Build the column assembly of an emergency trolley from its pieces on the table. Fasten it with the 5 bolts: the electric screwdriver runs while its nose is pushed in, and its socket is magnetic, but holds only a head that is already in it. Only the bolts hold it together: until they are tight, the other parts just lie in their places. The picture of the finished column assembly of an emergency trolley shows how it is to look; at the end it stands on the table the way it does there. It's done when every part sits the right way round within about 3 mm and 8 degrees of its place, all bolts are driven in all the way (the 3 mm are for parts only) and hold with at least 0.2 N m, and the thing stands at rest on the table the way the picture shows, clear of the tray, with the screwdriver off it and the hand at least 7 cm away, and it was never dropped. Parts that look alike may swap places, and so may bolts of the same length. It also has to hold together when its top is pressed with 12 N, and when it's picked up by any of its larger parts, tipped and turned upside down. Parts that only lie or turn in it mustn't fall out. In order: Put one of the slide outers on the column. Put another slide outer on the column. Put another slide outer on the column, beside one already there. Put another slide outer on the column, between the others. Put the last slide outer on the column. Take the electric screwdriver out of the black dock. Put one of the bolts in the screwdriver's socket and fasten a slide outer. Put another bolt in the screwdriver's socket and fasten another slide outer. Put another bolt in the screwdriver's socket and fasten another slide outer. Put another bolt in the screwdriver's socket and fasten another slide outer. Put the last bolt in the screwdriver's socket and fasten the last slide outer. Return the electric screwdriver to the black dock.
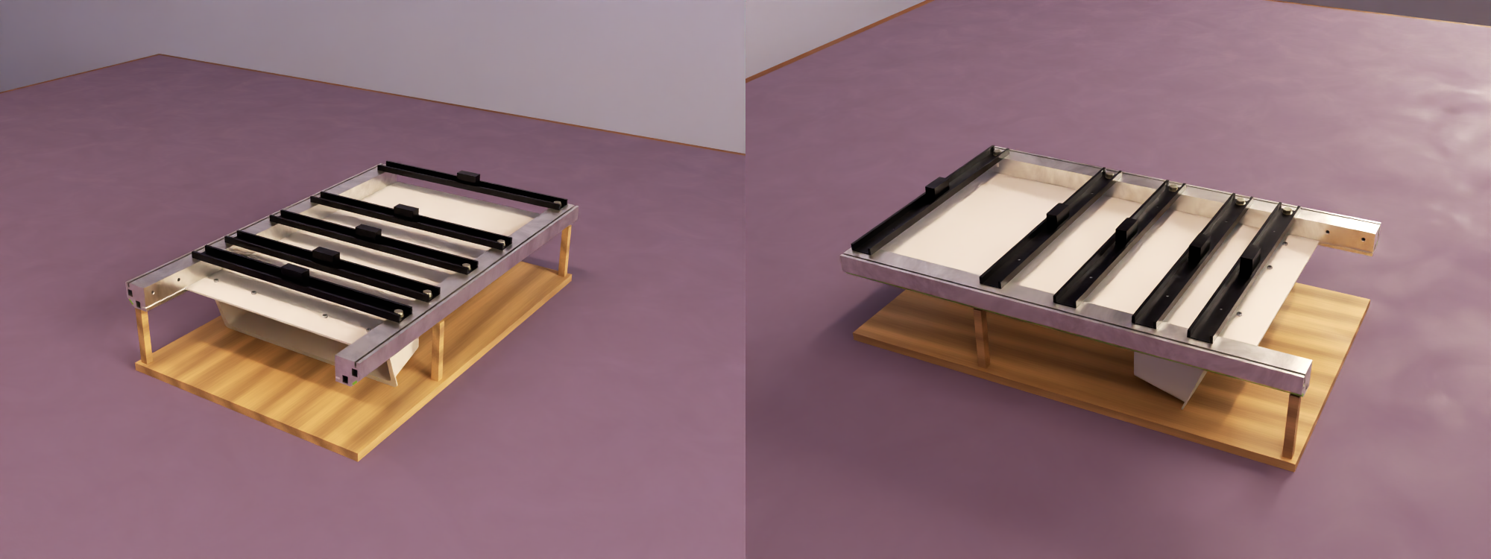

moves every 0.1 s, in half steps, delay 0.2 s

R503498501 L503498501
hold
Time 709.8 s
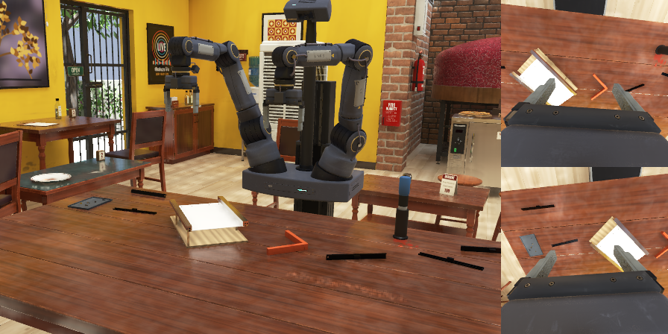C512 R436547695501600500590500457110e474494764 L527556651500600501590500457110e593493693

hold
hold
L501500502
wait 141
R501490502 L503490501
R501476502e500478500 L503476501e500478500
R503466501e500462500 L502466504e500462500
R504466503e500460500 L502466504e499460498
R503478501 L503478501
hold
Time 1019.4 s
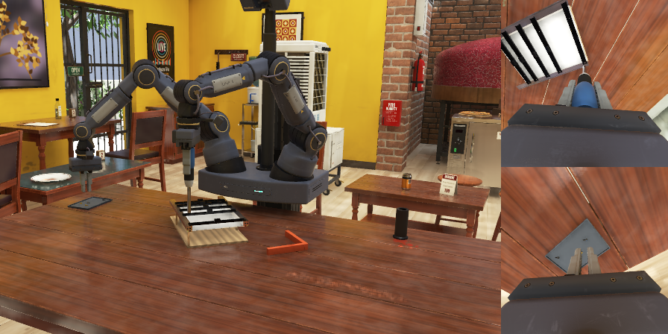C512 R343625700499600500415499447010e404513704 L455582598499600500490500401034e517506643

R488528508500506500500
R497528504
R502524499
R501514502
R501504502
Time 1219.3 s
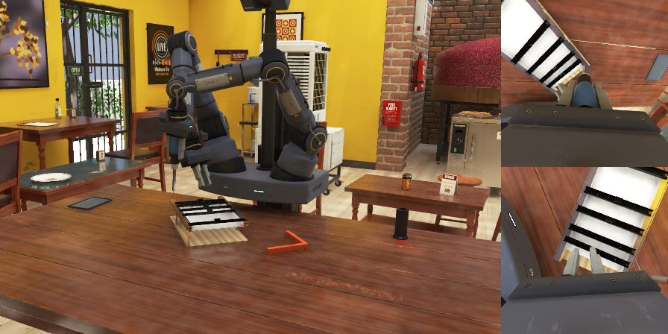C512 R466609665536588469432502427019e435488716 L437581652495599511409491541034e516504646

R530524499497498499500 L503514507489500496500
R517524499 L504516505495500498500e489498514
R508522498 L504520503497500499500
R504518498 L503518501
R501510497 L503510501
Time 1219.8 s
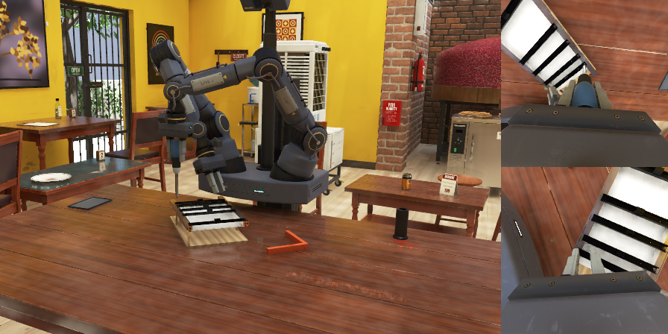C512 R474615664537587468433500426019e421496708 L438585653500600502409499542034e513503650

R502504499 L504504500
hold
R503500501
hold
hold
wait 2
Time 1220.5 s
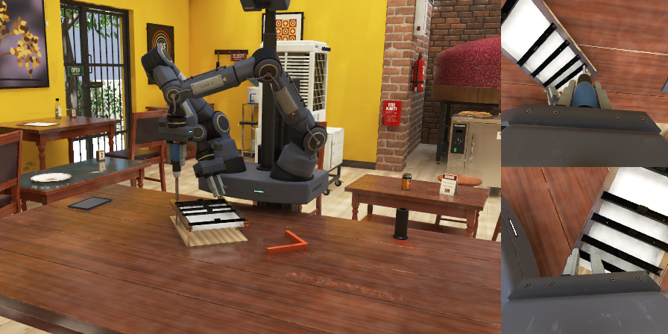C512 R474618664537587467433501426019e414503706 L438588653500600501409499542034e512504650

hold
hold
hold
hold
hold
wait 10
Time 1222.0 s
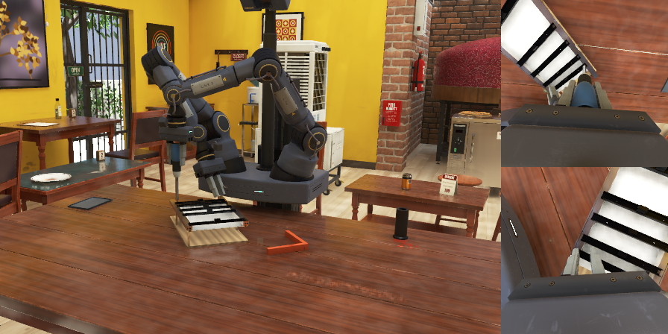C512 R474618664537587467433501426019e414503706 L438588653500600501409499542034e512504650

hold
hold
hold
hold
hold
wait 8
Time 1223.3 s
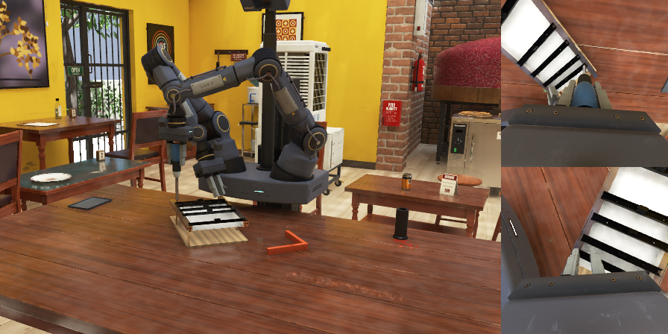C512 R474618664537587467433501426019e414503706 L438588653500600501409499542034e512504650

hold
hold
hold
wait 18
R503500501 L501498502
R503504501 L499500503499500498500
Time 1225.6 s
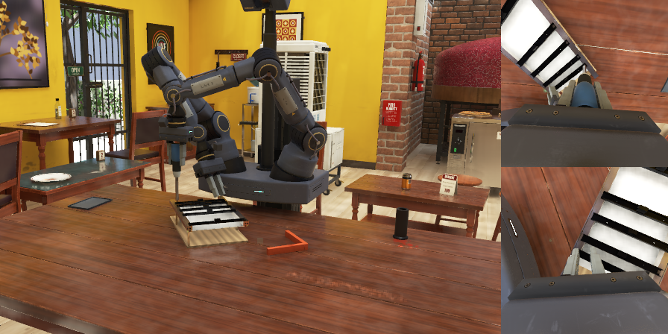C512 R474618664537587467433501426019e414503706 L438588653500600501409499542034e512504650

R503506501498498501500 L499502503
R502508499 L499504503
R502506499 L501504502
R503504501 L501504502
R503502501 L503502501
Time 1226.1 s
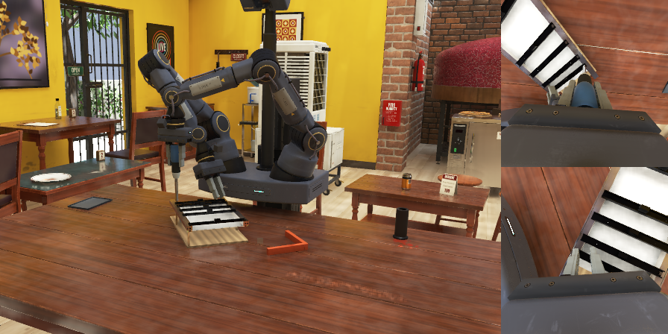C512 R474619664537587467434500425019e411506704 L437589654501600501409500542034e511505650

L504504500
hold
L502506499
L502506499
L504506498
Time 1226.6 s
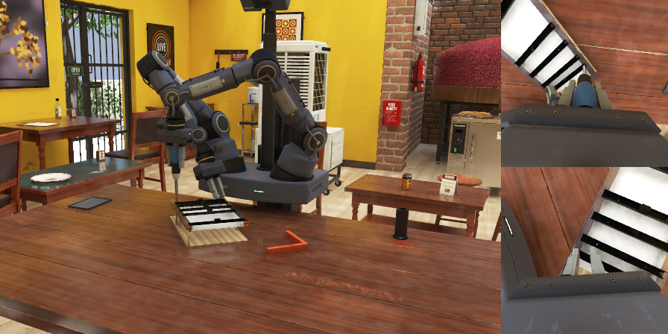C512 R474620664537587467434500425019e410507704 L437590654501600501409500542034e511505650

L505506497498500501500
L506504499
L504500505
L503500505
hold
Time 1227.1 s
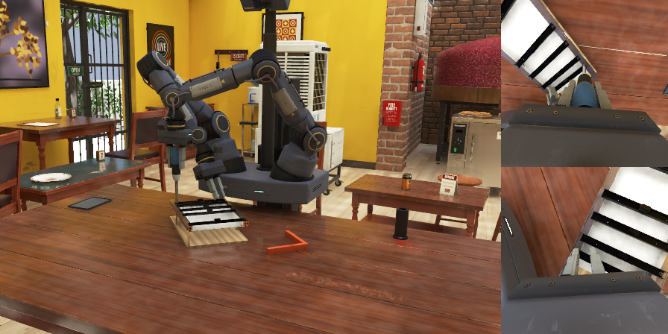C512 R474620663537587467434500425019e410507704 L438591653500600500409500542034e511505650

L500502504
L499500503
L498500501
L501500497
L503500496
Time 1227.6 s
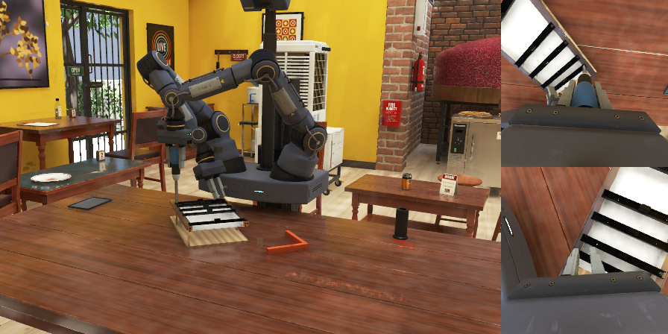C512 R474620664537587467434500425019e410507704 L437591654501600500409501542034e510505650

L505500496
L505500497
hold
hold
hold
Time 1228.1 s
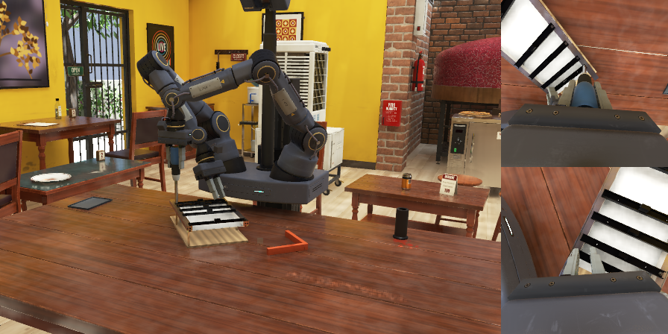C512 R474620664537587467434500425019e410507704 L437591653500600501409500542034e511505650

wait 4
R503500501
R503504501
R501504502 L503500501
R500502500 L504502503
R502504499 L504504503
L504506503
hold
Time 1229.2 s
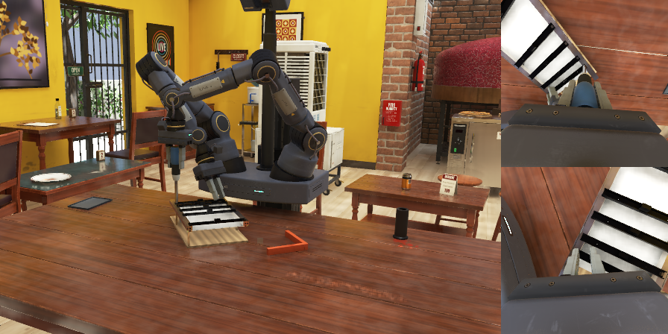C512 R474620664537587467434500425019e410507704 L437591653500600501409500542034e511505650

L504506503
L502506504
L501506502
L501506502
L503508501
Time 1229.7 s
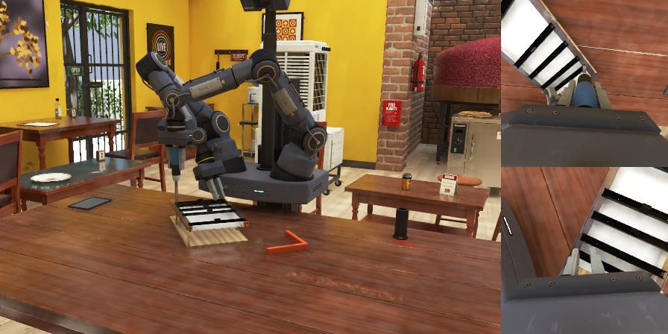C512 R474620664537587467434500425019e409507704 L437591653500600500409500542034e511505650

hold
L504506503
L504506503
hold
hold
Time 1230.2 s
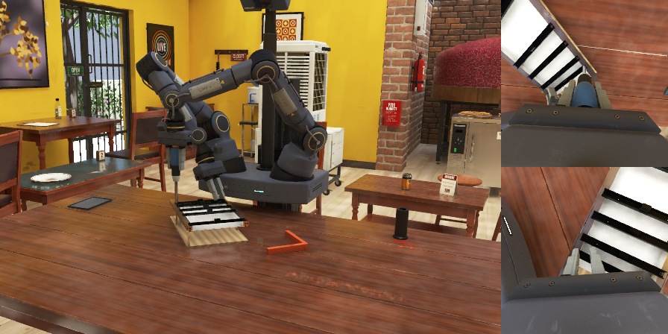C512 R474620664537587467434500425019e410507704 L437592653500600500409500542034e510505650

hold
L503508501
hold
L503508501
hold
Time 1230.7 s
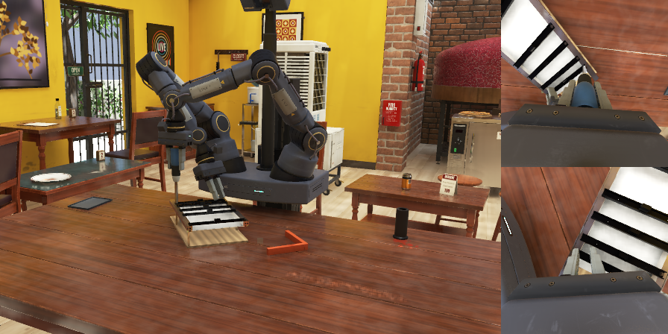C512 R474620664537587467434500425019e410508704 L437592653500600500409500542034e510505650

hold
L503508501
hold
hold
L503508501
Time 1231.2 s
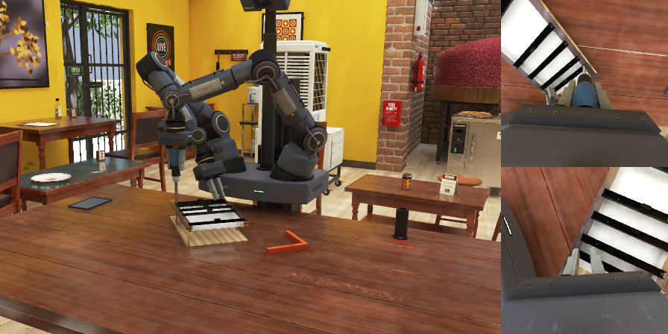C512 R474620664537587467434500425019e410508704 L437592653500600501409500542034e510506650

hold
hold
hold
hold
hold
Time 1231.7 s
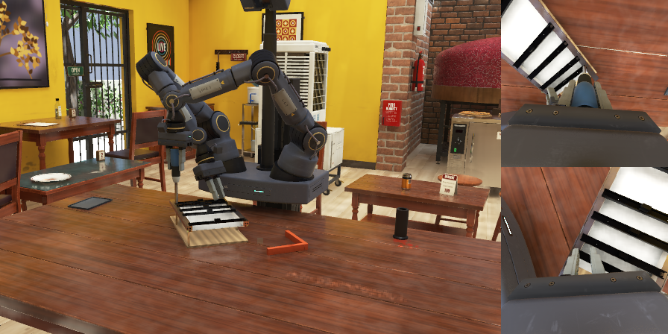C512 R474620664537587467434500425019e410508704 L437592653500600501409500542034e510506650

hold
hold
hold
hold
hold
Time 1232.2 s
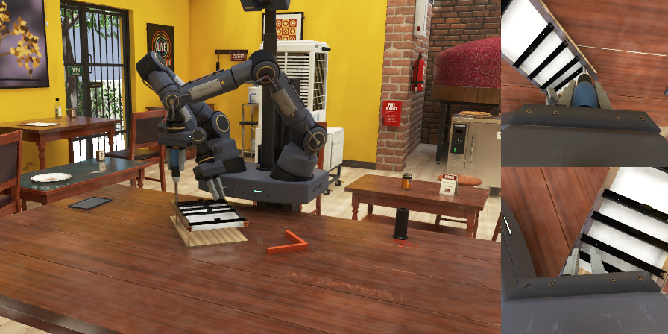C512 R474620664537587467434500425019e410508704 L437592653500600501409500542034e510506650

hold
hold
hold
hold
hold
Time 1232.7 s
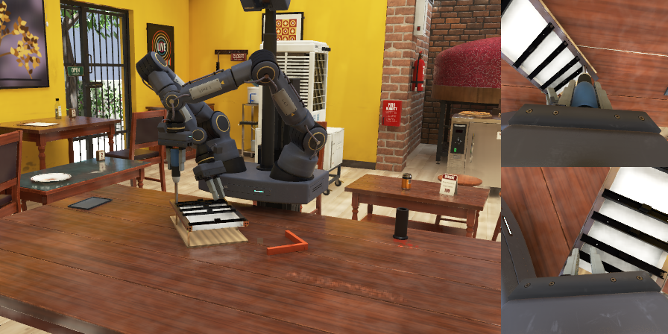C512 R474620663537587467434500425019e410508704 L437592653500600501409500542034e510506650

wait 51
L503502501
L503496501
L503490501
L504478503
L508466503500498500500
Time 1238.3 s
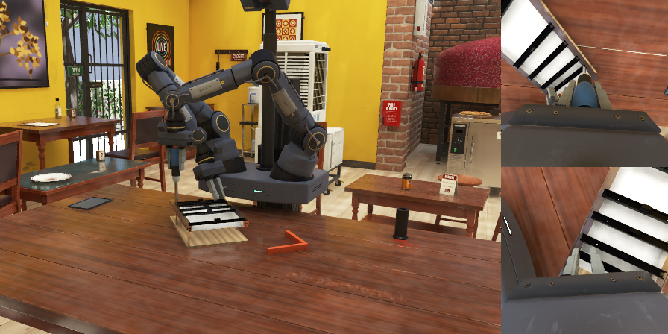C512 R474620663537587467434500425019e410508704 L437592653500600501409500542034e511505650

L521460501500496500500
L537466498500492500500
L562472495500488500500
L583478492500484500500
L596486488500480500500
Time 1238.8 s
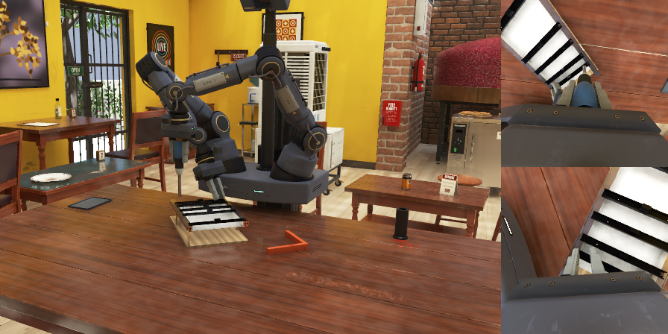C512 R474620663538587467434500425019e409508704 L442585653500600501408500539034e516501651

L605490489500478500500
L606494486500476500500
L605494484502478499500
R503500501 L607496483501478497500
R501496502 L609496482499478498500
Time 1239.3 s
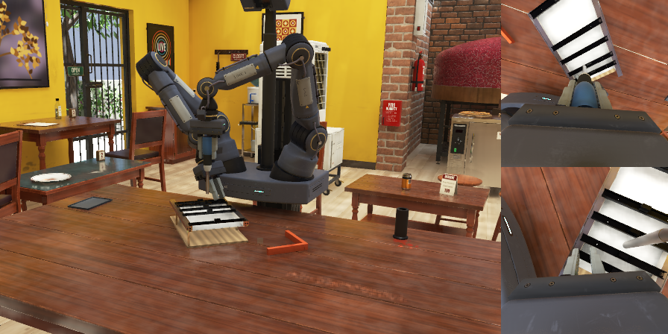C512 R474620663537587467434500425019e410507704 L467582650500600501402499520034e539491653

R499486503 L606492481500478500500
R499476503 L598488483500478500500
R501468502 L584490487499482498500
R501464502 L575494490499484498500
R500460500e599434533 L567494493500486500500
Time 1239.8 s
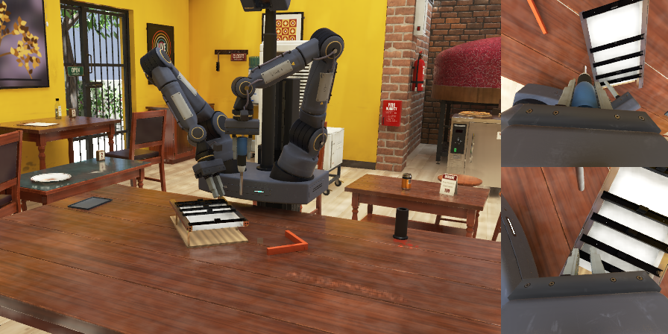C512 R474617664537587467434500425019e418499708 L498580645499600501400499497034e567486665

R500456500 L563494493500488500500
R498454501500500500500 L559496494500488500500
R497454499 L555496494500488500500
R497442499 L568496490499484498500
R501426502 L587496484499482498500
